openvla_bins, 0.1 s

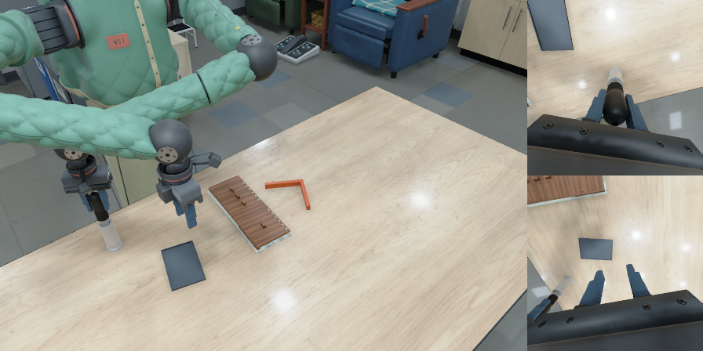R -177 92 919, 3 76 65, 62 50 -60, 40. L -450 82 1098, 3 76 64, -99 11 -9, 32. Base. Camera 1693, -2 -76 -65

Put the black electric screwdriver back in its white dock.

128 128 128 128 128 128 93 128 129 128 128 128 128 0 128 128 128
